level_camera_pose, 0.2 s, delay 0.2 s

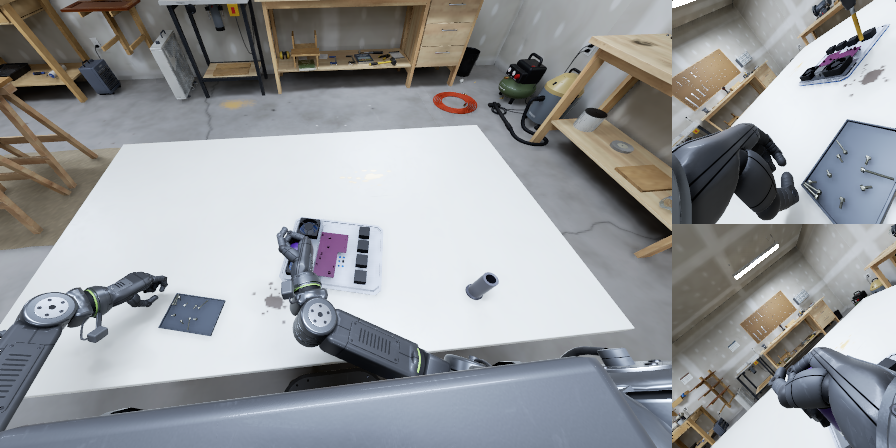R -128 446 289, -82 7 57, 56 -5 82, 0, tips 31 55 85, 17 31 58, 5 29 60, -7 24 58, -19 25 59. L -459 618 221, 12 99 11, -44 15 -89, 3, tips 14 -28 90, 15 -51 92, 5 -36 62, -8 -34 55, -18 -33 50. Base. Head -6 54. Camera 1452, 0 81 59, 100 0 0
R468611322418507557556495582000t500500500i500500500m500500500r500500500l500500500 L385655305512599511456515411003t500500500i500500500m500500500r500500500l500500500 B500500500 E500500

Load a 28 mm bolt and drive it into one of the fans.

R468611322418508557556495582000t498503499i500506488m500509484r499510484l500509478 L384659299520598504487506401003l500500499
